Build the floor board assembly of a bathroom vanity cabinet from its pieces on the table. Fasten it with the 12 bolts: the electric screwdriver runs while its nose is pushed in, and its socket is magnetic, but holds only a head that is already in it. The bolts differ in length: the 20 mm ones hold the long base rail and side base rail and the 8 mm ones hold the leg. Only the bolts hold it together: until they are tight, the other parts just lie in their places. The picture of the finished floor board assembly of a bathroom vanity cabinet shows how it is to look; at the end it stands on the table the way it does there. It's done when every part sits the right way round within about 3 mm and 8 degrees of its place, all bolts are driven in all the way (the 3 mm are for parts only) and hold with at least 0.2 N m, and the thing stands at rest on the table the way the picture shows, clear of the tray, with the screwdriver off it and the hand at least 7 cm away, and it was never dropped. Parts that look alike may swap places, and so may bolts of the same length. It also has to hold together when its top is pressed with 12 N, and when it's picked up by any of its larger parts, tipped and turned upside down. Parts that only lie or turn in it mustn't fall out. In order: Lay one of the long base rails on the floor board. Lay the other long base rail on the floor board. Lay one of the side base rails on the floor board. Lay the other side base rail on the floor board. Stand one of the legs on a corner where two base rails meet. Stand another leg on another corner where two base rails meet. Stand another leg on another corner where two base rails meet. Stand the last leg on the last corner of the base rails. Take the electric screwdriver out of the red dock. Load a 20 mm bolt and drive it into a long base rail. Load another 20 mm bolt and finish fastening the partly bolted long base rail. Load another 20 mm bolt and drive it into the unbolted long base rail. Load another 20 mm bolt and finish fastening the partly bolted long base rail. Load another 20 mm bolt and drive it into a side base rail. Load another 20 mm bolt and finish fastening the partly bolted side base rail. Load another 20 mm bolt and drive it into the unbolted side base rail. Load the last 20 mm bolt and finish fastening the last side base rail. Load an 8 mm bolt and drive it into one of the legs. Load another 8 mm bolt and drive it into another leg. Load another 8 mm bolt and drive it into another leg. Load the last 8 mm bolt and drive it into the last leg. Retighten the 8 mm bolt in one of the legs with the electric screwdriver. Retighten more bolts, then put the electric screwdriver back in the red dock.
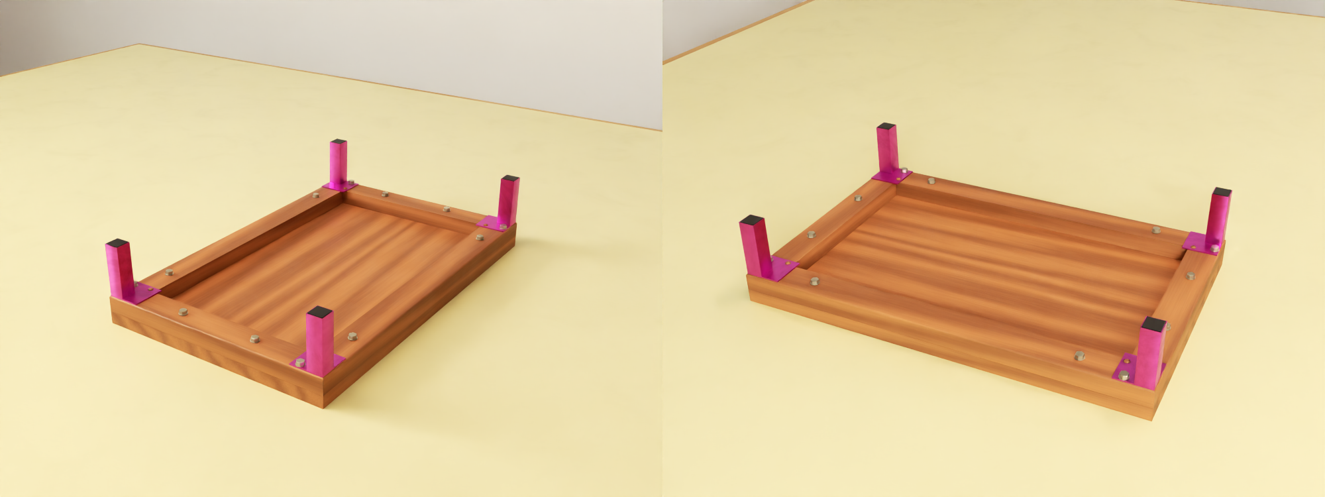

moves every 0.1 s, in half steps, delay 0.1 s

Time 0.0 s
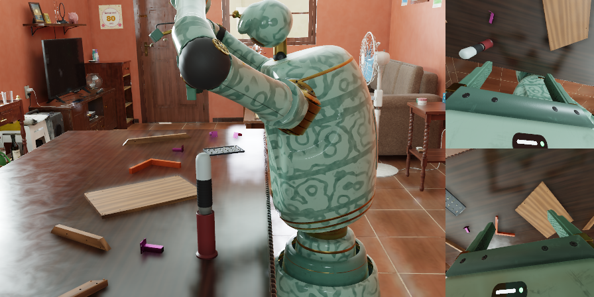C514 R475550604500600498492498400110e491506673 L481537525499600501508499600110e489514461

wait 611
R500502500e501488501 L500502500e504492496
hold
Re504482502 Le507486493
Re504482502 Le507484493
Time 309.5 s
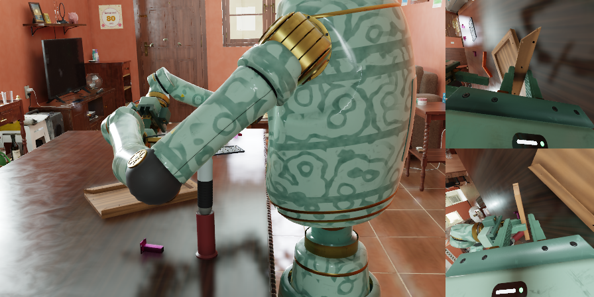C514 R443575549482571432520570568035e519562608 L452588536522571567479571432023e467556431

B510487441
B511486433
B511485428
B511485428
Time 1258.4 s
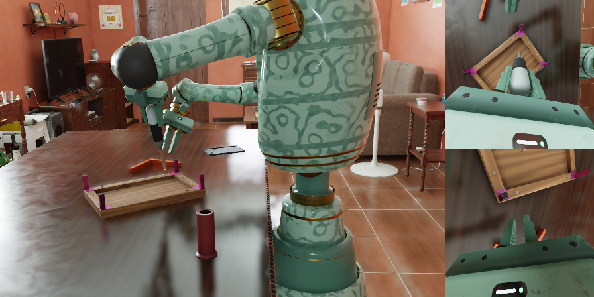C514 R449600626468586459422452460017e535555667 L448564573510592538594504466032e455515482

R525504551530452521500 L561492496476482500500
R525504551530452518500 L564492496476482500500
R526504552532450517500e524492524 L563492494476482500500
R527504554530448516500 L557496497479484500500
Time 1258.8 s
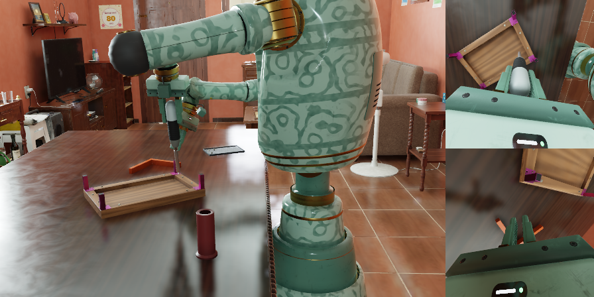C514 R454601638467588467452454425012e542553674 L462562571504598521598500479032e451509490

R526504552531448513503 L548504496482486501500
R526506552531448513500 L538512497484490501500
R527504551531446510496 L527516497490492501500
R529504549529446506500 L516518499494496500500
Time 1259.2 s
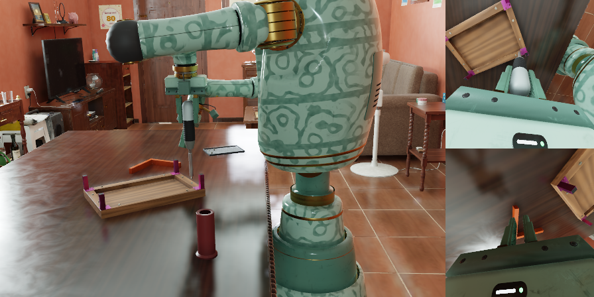C514 R460602650468591475491471405015e547550679 L472563571502600507600499490032e448505501

R527504551528446504497 L509516498497498500500
R529506552527446503500 L503512500
R530506551527444503500 L501506501
R529504549525442501500 L500502500
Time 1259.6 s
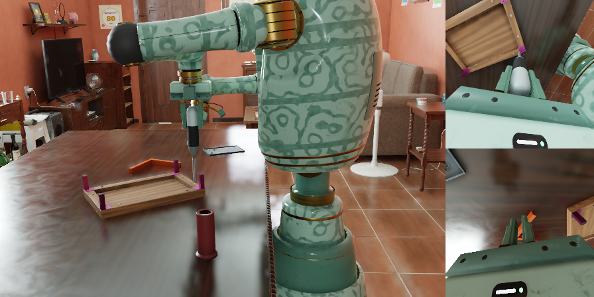C514 R466603661473595483531492405011e551546684 L474567570501600504600499492032e447507503

R525502548523444498500
R525502548521444497500
R529504547520442495500
R532504550519442494500
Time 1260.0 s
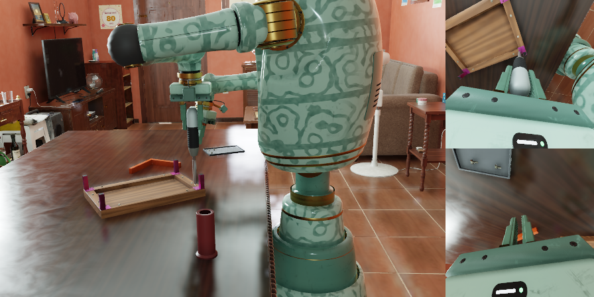C514 R471604671479597489568506427011e554542688 L474568570501600504600499492032e447507503

R533502551517440492503
R530502551516440491500
R529504549513440491496
R529504549510440491500
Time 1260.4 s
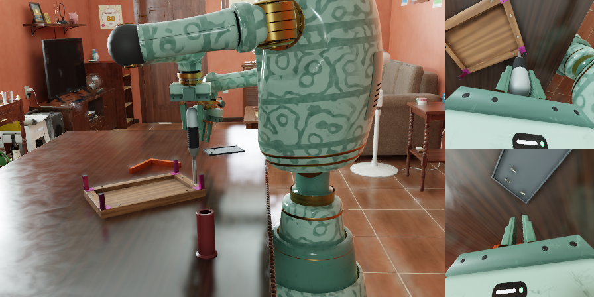C514 R478605682488599494593509466014e557538691 L474568571501600504600499492032e447507503

R529504549509442489500
R528508548506444489500
R525512542505448490500
R519516529503460492500
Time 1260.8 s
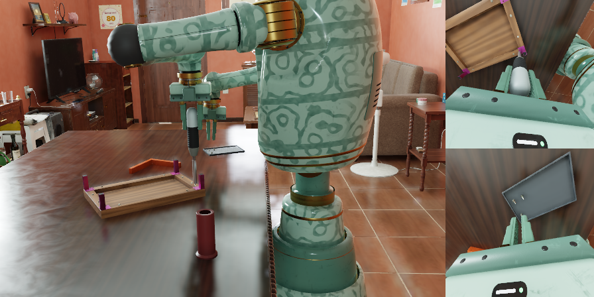C514 R484606693497600496599503510009e558536693 L474568571501600504600499492032e447507503

R512520519503472494500
R504520510501486499500
R501514501
R500506500
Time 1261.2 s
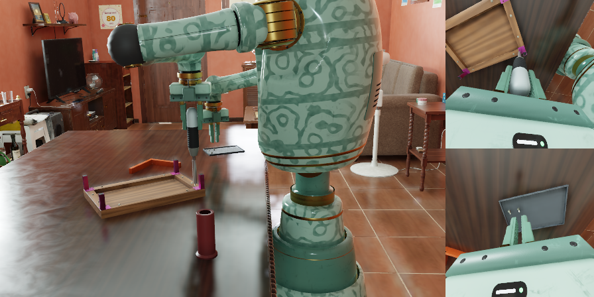C514 R486611697502600498595499532009e557537692 L474568571501600504600499492032e447507503

hold
hold
hold
hold
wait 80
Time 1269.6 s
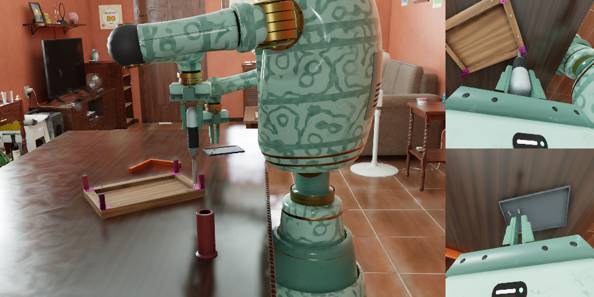C514 R486612697501600498595499531009e557537692 L474568571501600504600499492032e447507503

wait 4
L506500497
L509502495
L510504493
L509506495
L506506497
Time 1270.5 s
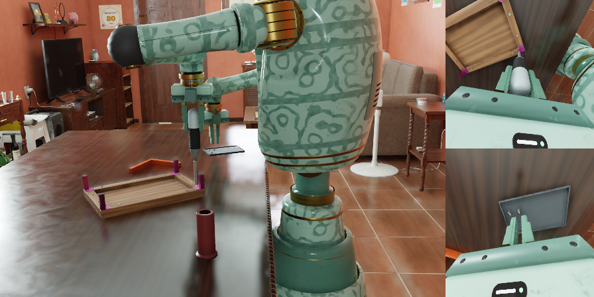C514 R486612697501600498595499531009e557537692 L476569570501600504600499492032e448508503

L504504499
L501504499
L501504499
hold
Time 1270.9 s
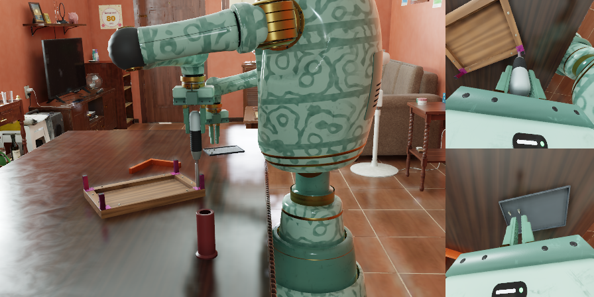C514 R486612697501600498595499531009e557537692 L476570569501600504600499492032e448509503

hold
hold
hold
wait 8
L500500500
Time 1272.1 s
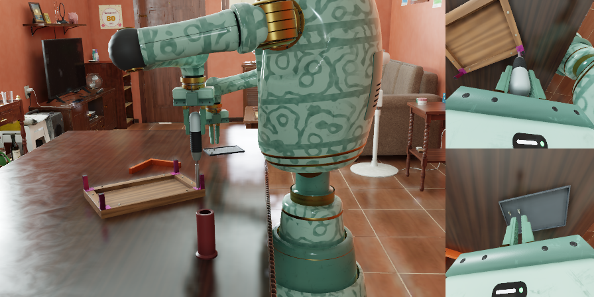C514 R486612697501600498595499531009e557537692 L476571569501600504600499492032e448509503

L500504500
L501508499
L501510499
hold
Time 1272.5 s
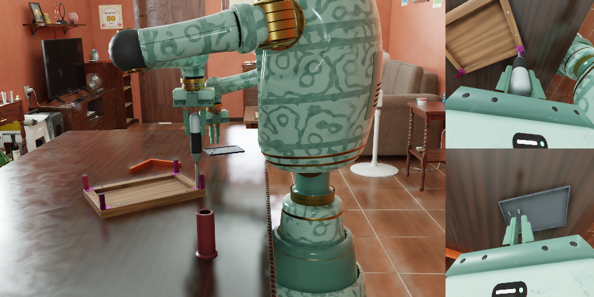C514 R486612697501600498595499531009e557537692 L476572569501600504600499492032e448510503

L500506500
hold
hold
hold
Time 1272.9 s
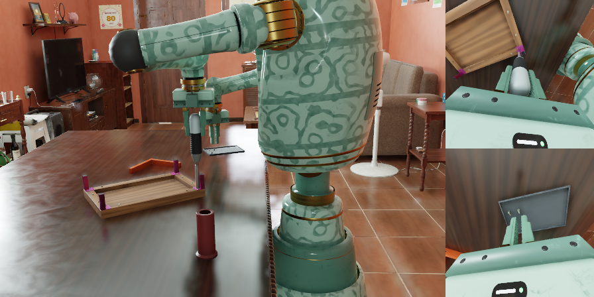C514 R486612697501600498595499531009e557537692 L476572569501600504600499492032e448510503

hold
hold
L501506499e497490503
hold
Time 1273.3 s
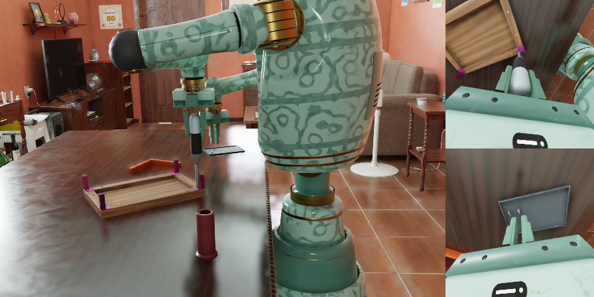C514 R486612697501600498595499531009e557537692 L476572569501600504600499492032e448510503

L500506500
L500508500
hold
R501500499 L501506499
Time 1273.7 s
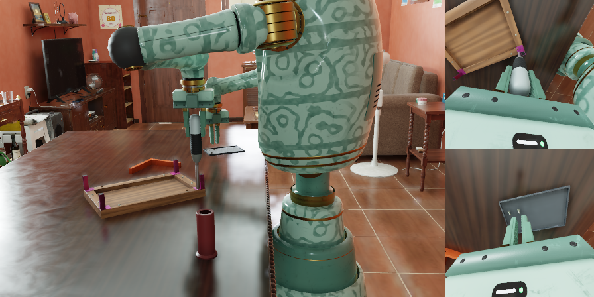C514 R486611697501600498595499531009e557537692 L476573569501600504600499492032e447508504

hold
L501508499
hold
hold
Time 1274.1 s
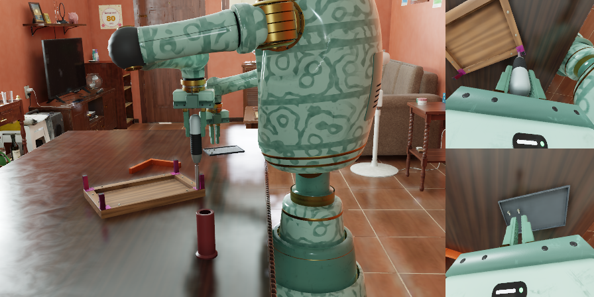C514 R486612697501600498595499531009e557537692 L476573569501600504600499492032e447508504

hold
hold
hold
L500508500
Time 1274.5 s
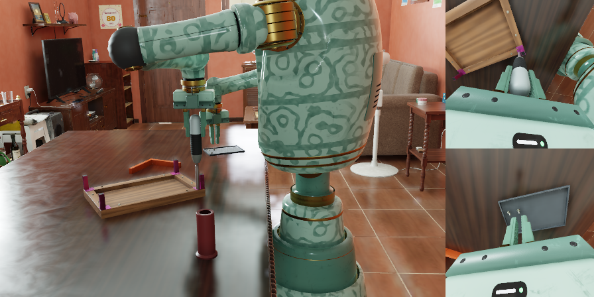C514 R486612697501600498595499531009e557538692 L476573569501600504600499492032e447509504

hold
hold
hold
hold
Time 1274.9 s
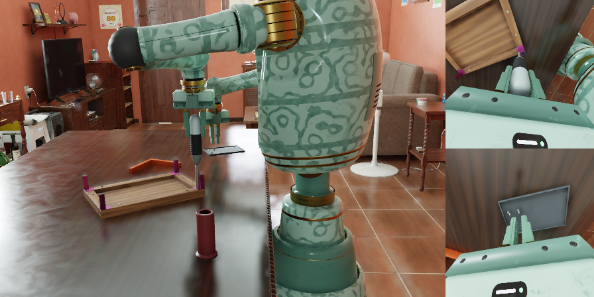C514 R486612697501600498595499531009e557537692 L476573569501600504600499492032e447509504

hold
hold
L501508499
hold
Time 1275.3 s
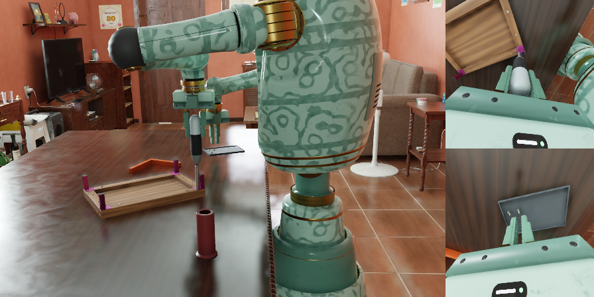C514 R486612697501600498595499531009e557537692 L476573569501600504600499492032e447509504

hold
hold
hold
hold
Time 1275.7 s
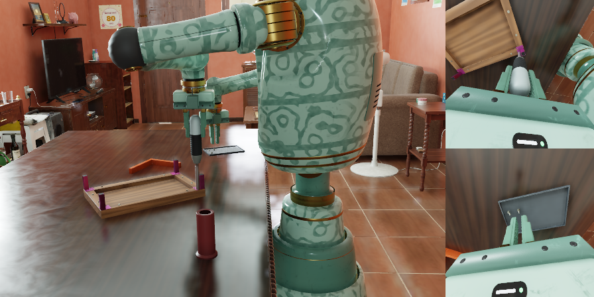C514 R486612697501600498595499531009e557537692 L476573569501600504600499494032e447509504

hold
hold
hold
hold
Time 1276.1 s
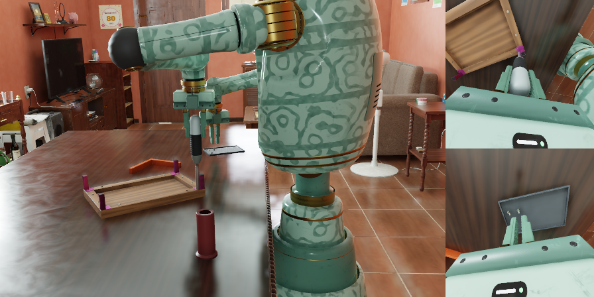C514 R486612697501600498595499531009e557537692 L476573569501600504600499492032e447509504

hold
hold
L500508500
hold
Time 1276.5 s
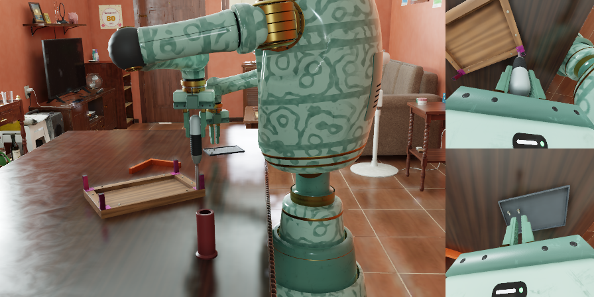C514 R486612697501600498595499531009e557537692 L476573569501600504600499492032e447509504

hold
hold
hold
hold
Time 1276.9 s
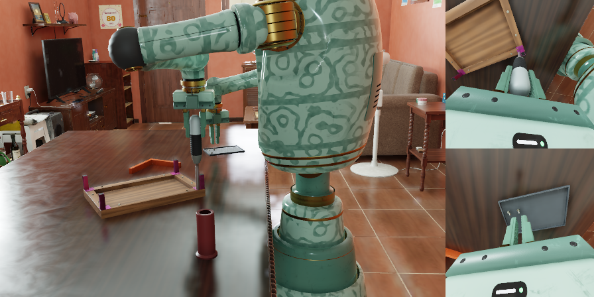C514 R486612697501600498595499531009e557537692 L476573569501600504600499492032e447509504

hold
hold
hold
hold
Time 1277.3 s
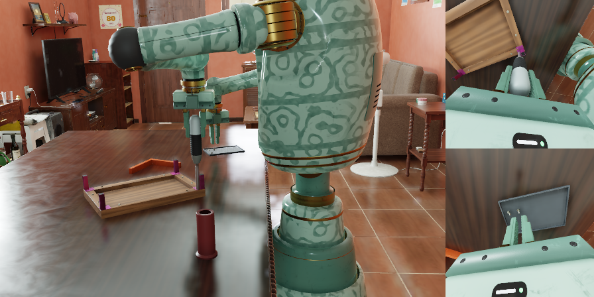C514 R486612697501600498595499531009e557537692 L476573569501600504600499492032e447509504

hold
hold
hold
hold
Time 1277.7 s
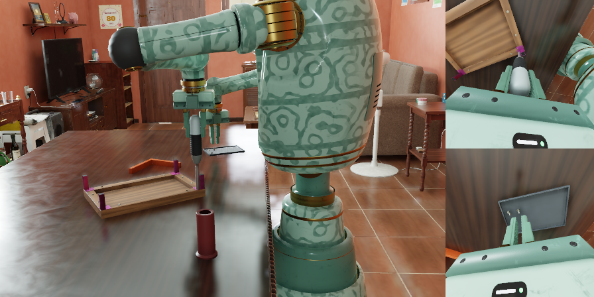C514 R486612697501600498595499531009e557537692 L476573569501600504600499492032e447509504

hold
hold
hold
hold
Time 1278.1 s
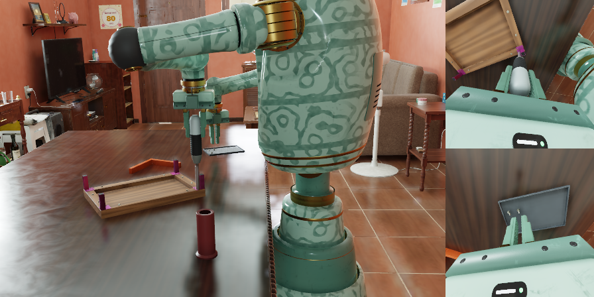C514 R486612697501600498595499531009e557537692 L476573569501600504600499492032e447509504

hold
hold
hold
hold
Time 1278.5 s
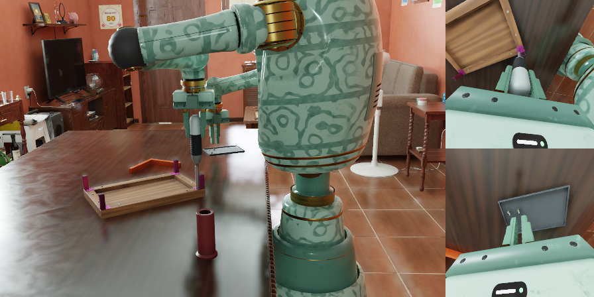C514 R486612697501600498595499531009e557537692 L476573569501600504600499492032e447509504

hold
hold
hold
hold
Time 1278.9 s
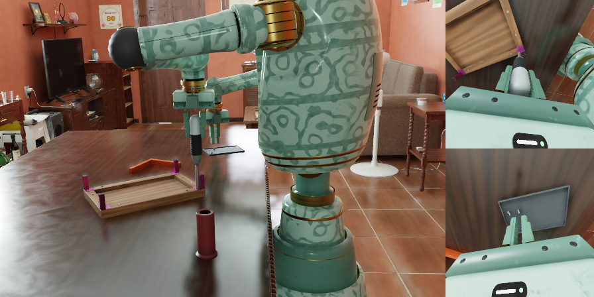C514 R486612697501600498595499531009e557537692 L476573569501600504600499492032e447509504

hold
hold
hold
hold
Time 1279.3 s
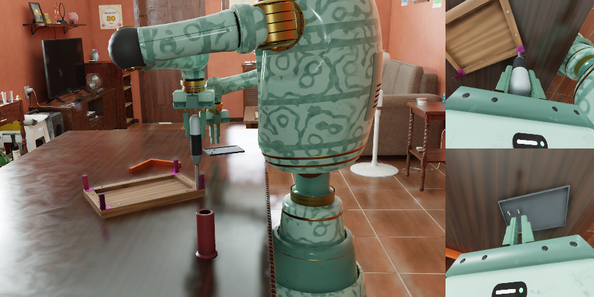C514 R486612697501600498595499531009e557537692 L476573569501600504600499492032e447509504

hold
hold
hold
hold
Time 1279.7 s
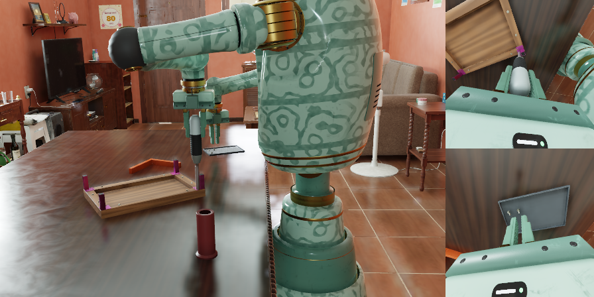C514 R486612697501600498595499531009e557537692 L476573569501600504600499492032e447509504

hold
hold
hold
hold
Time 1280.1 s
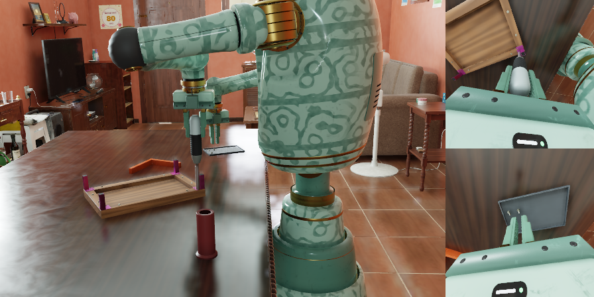C514 R486612697501600498595499531009e557537692 L476573569501600504600499492032e447509504

hold
hold
hold
hold
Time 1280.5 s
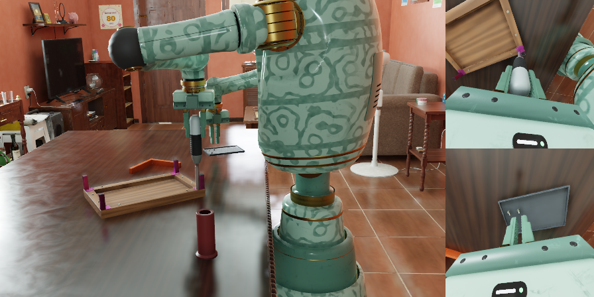C514 R486612697501600498595499531009e557537692 L476573569501600504600499492032e447509504

hold
hold
hold
hold
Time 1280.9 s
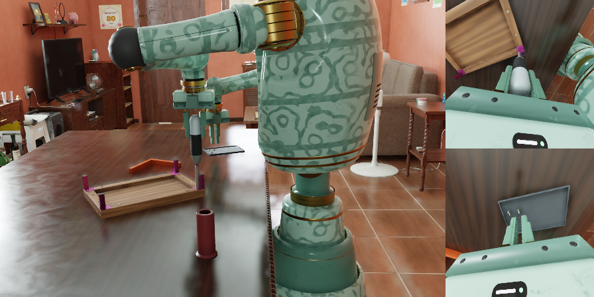C514 R486612697501600498595499531009e557537692 L476573569501600504600499492032e447509504

hold
hold
hold
hold
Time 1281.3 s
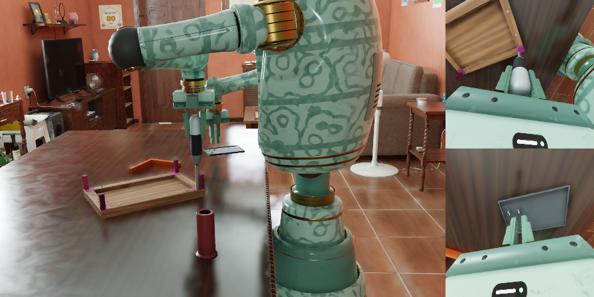C514 R486612697501600498595499531009e557537692 L476573569501600504600499492032e447509504

hold
hold
hold
hold
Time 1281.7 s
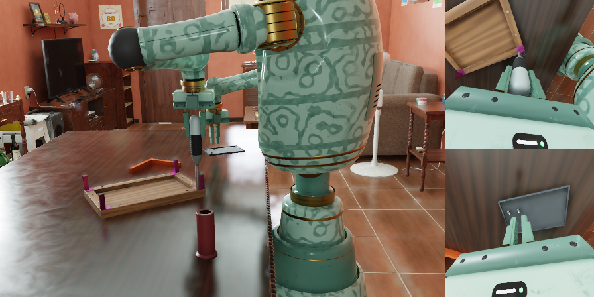C514 R486612697501600498595499531009e557537692 L476573569501600504600499492032e447509504

hold
hold
hold
hold
